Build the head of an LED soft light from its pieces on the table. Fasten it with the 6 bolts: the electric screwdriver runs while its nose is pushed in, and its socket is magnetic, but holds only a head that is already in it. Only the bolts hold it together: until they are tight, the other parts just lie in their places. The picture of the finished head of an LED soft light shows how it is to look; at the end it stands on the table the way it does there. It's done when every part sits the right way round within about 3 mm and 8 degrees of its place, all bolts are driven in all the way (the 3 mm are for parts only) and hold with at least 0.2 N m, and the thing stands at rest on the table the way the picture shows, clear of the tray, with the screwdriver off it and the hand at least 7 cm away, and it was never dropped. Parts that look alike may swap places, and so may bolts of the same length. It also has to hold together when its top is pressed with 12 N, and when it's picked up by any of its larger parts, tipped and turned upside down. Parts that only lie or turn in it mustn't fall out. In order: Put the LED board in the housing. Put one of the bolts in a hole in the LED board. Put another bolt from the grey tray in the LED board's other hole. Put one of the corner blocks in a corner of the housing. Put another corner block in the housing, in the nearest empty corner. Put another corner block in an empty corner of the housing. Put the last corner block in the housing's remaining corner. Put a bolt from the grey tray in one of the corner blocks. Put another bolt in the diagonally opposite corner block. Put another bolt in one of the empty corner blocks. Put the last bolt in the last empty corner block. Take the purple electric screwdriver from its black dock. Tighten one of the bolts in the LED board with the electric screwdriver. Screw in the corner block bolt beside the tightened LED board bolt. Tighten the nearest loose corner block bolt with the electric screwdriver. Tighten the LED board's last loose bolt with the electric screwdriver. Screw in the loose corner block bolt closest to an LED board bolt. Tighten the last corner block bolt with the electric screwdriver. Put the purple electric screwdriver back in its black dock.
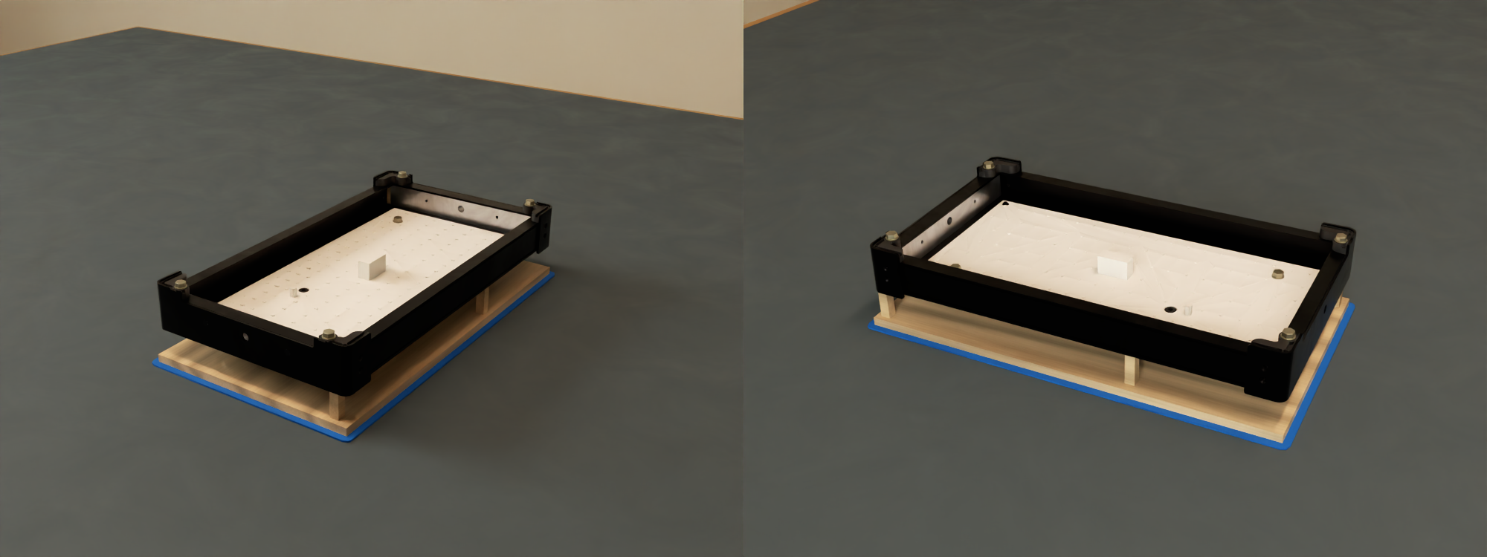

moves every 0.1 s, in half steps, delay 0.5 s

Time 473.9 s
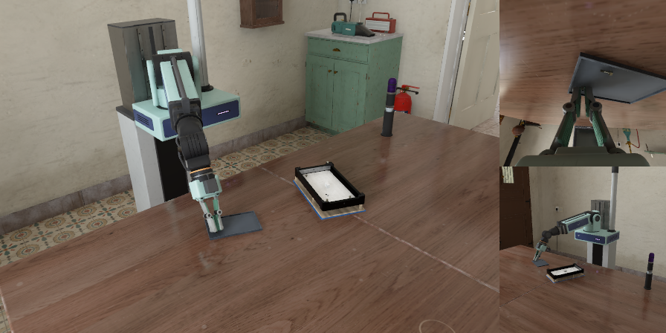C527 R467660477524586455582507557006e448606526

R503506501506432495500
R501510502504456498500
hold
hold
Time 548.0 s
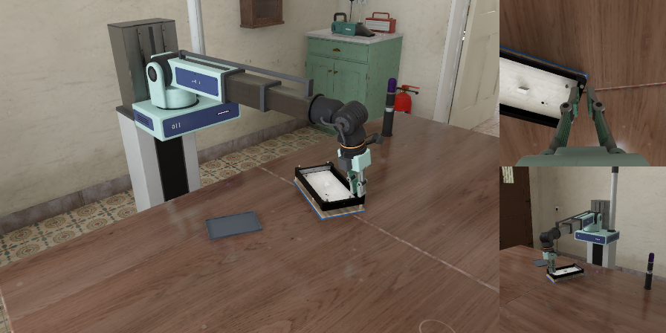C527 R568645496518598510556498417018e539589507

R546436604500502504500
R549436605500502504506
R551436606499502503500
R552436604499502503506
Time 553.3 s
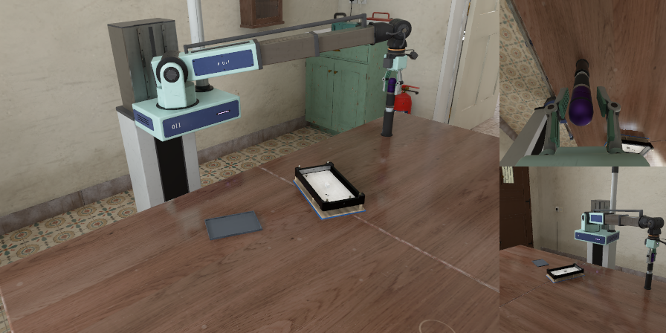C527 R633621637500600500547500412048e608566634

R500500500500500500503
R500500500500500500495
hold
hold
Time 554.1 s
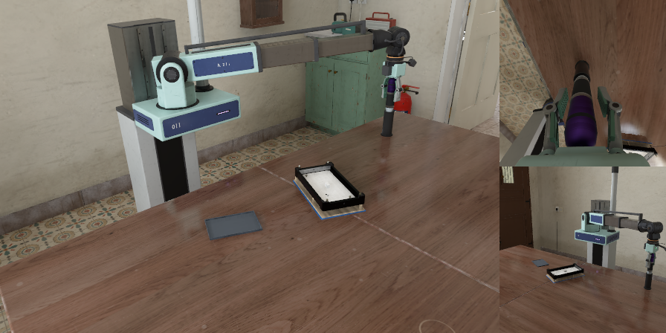C527 R633626637500600500547500412045e608570634

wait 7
R501500502
R500500504500500500460
R499500503500500500460
R501500502500500500460
R500500500
R500500500500502500490
R500500500500502500490
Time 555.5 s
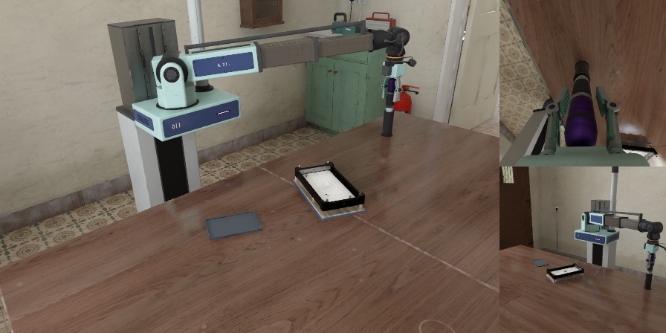C527 R633626637500600500547500412046e608570634

R500500500500500500490
hold
hold
hold
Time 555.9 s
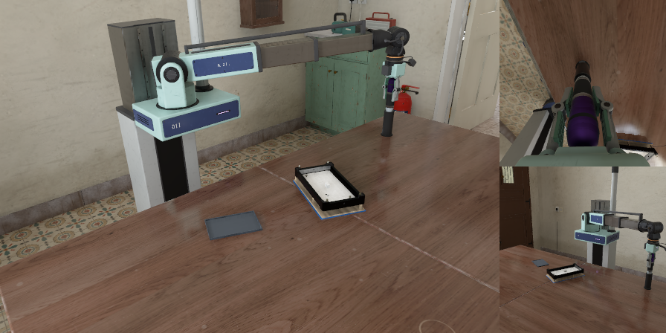C527 R633626637500600500547500412032e608570634

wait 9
R500498500
R500484500
R500464500
R499434503
R499412503
R499398503
R500394500
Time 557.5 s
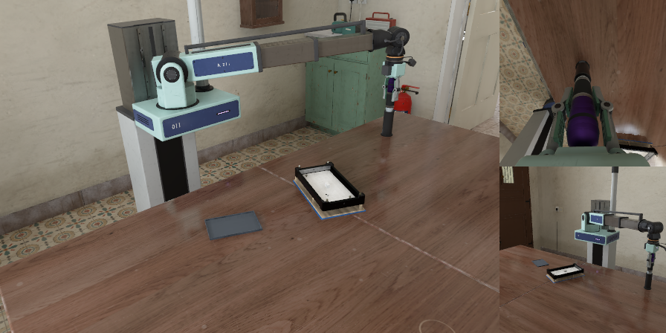C527 R633626637500600500547500412032e608570634

R494402487
R488416470
R475446443
R463474423
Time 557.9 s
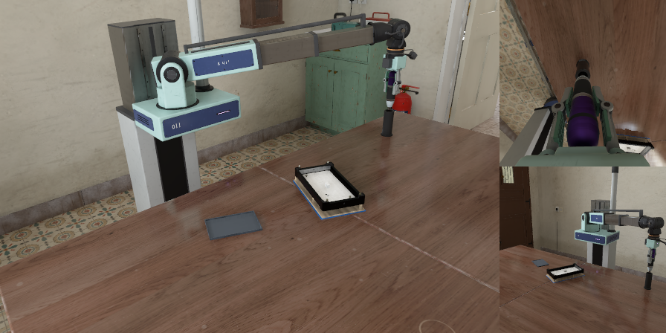C527 R633615637500600500547500412032e608558635

R455492411
R452498405
R450496402
R449496398
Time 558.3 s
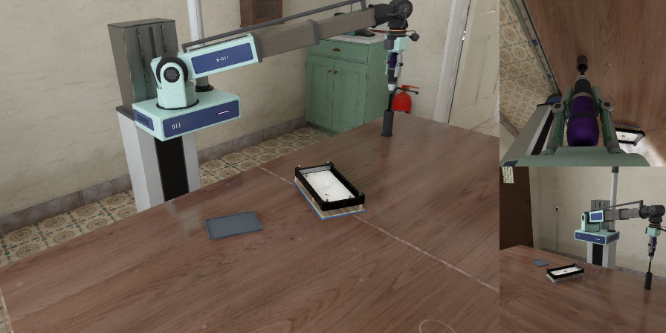C527 R632598634500600500547500412032e606545631

R448494396
R448496396
R448496396
R446496397
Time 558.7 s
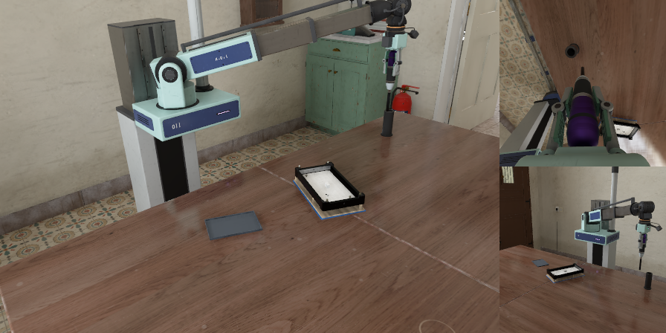C527 R624597619500600500547500412032e598545617

R448498401
R452498401
R455500402
R454500400
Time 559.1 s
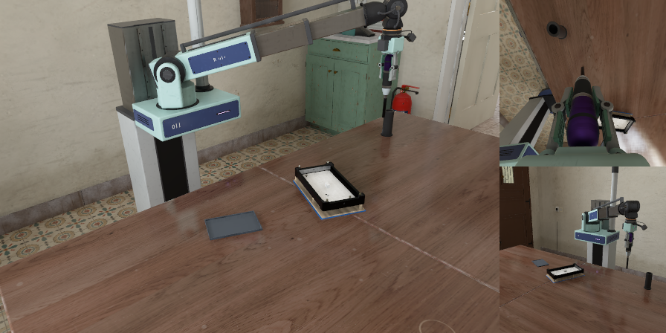C527 R615596601500600500547500412032e589545601

R451504399
R449506398
R447508399
R445508400
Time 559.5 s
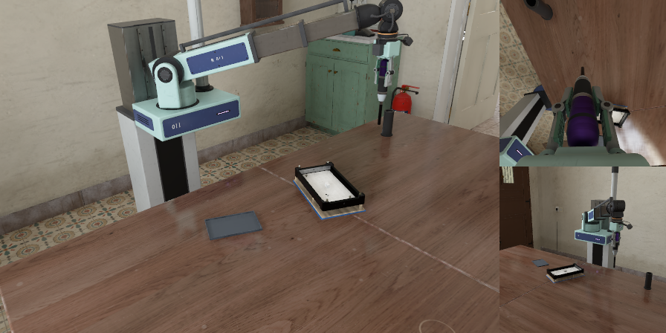C527 R605596581500600500547500412032e581545586

R445510400
R448510401
R450512402
R451512404
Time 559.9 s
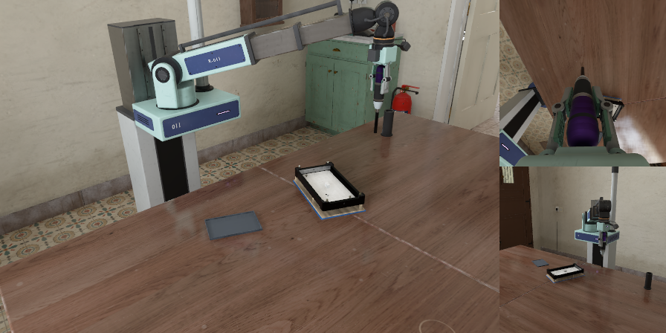C527 R598597566500600500547500412032e573546570

R452512401
R451514399
R449514398
R447514399
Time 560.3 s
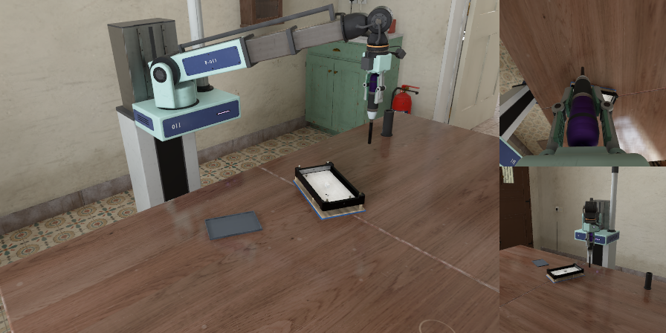C527 R588599548500600500547500412032e564548556

R450512400
R453510403
R459510411
R464510422
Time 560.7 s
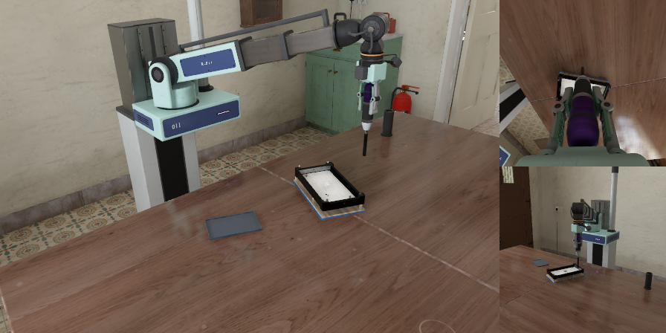C527 R580602531501600500547500412032e557551541

R473514444
R482514462
R490510483
hold
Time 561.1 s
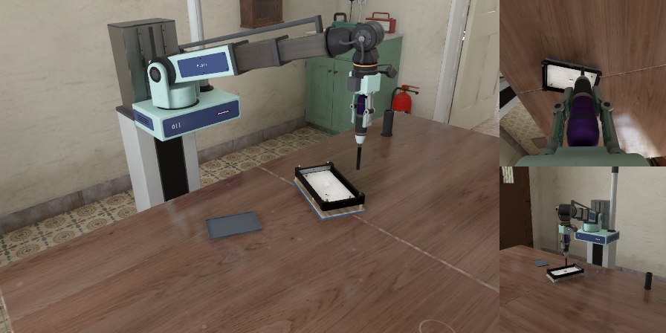C527 R571605513500600500547500412032e550553526

hold
hold
hold
hold
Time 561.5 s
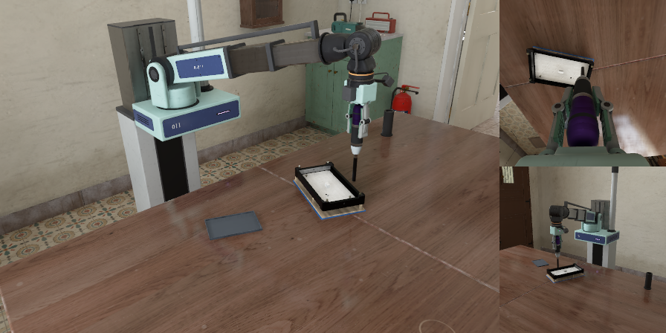C527 R566607504500600500547500412032e547555519

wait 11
R497504499
R496516497
R495526498
R495532498
R495532498
R496530497
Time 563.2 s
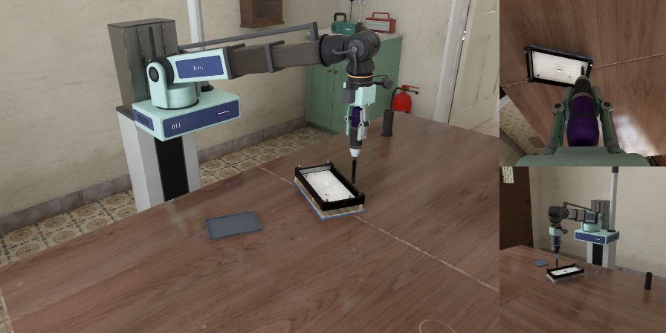C527 R566608503500600500547500412032e546555519

R497524499
R499514498
R500508500
R500500500
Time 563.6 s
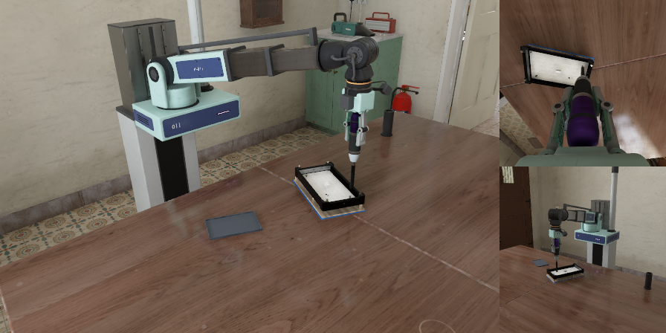C527 R565613503500600500547500412032e545560519

hold
hold
R500498500
R500500500
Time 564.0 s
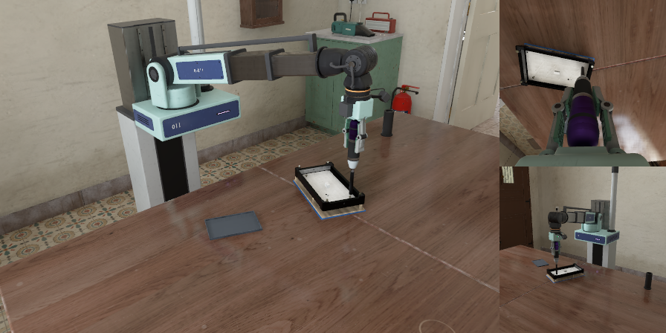C527 R565617503500600500547500412032e545563518

hold
R500500500
R500500500
hold
R500500500
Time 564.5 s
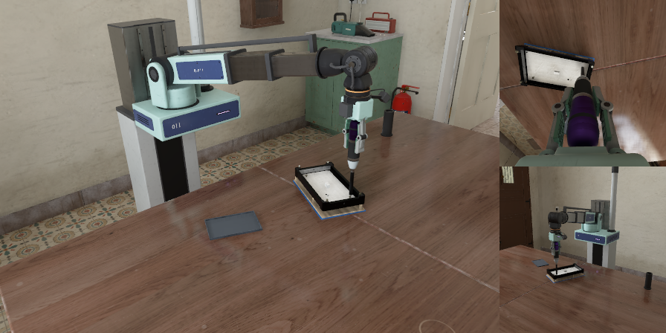C527 R565617503500600500547500412032e545563518

hold
hold
hold
R498498501
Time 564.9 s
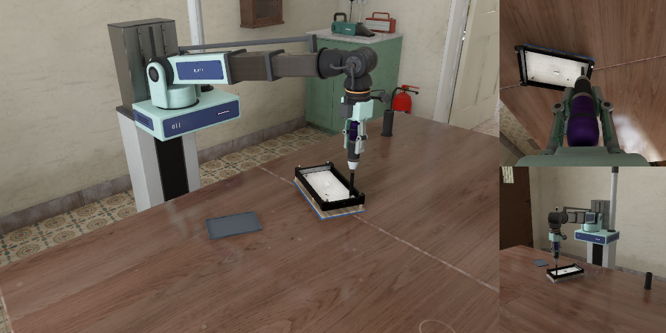C527 R565617503500600500547500412032e545563518

hold
hold
R500498500
R500500500
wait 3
R500500500
hold
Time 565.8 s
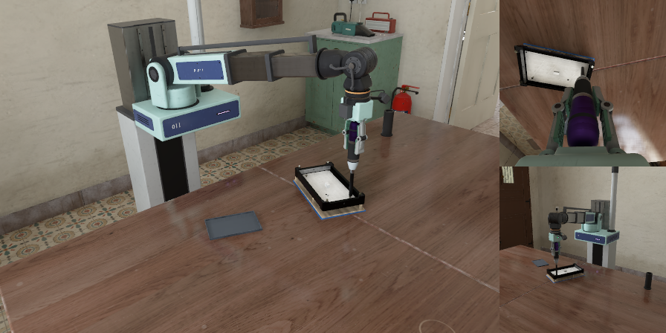C527 R565618503500600500547500412032e545564518

hold
hold
hold
hold
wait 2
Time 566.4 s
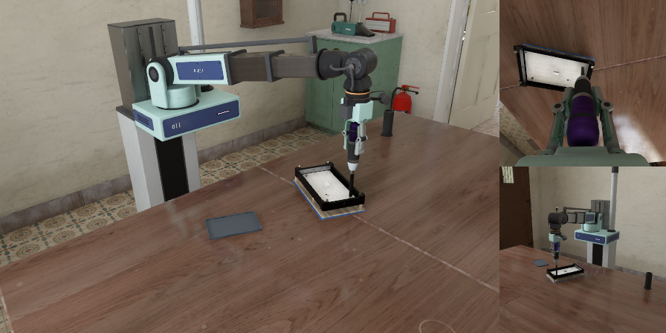C527 R565618503500600500547500412032e545564518

hold
R500500500
hold
hold
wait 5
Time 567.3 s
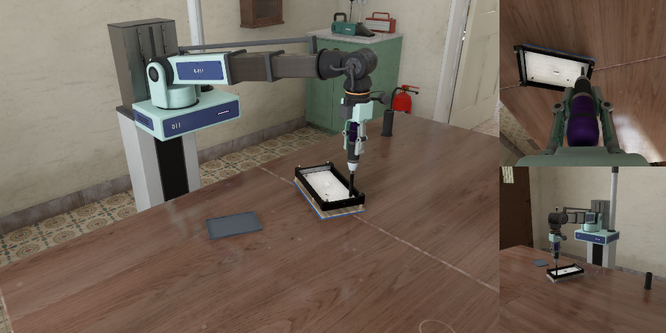C527 R565618503500600500547500412032e545564518

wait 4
R501504502
hold
R501506502
hold
R502506499
R502506499
hold
R504506498
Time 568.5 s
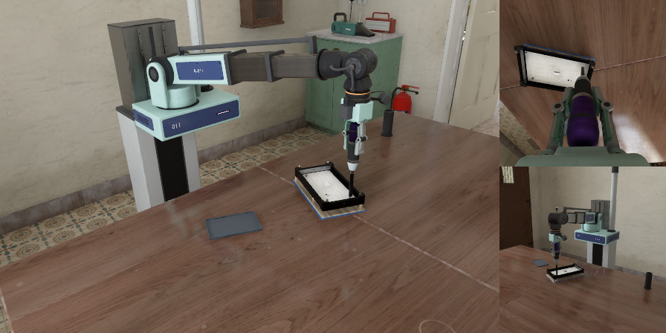C527 R565618503500600500547500412032e545564519

R503508501
R504508503
R505506506
R504506505
R503506505
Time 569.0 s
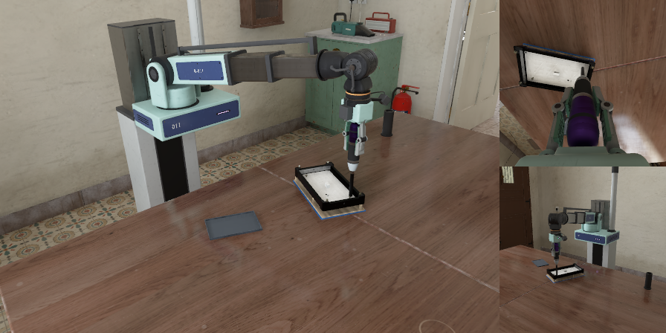C527 R565619503500600499547499412032e546565519

R499508507
hold
R495508504
hold
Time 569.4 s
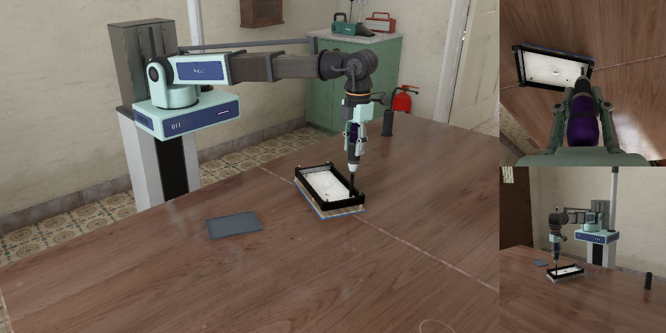C527 R565619503500600499547499412032e546565519

R496506500
R497508499
R499508498
R504508498
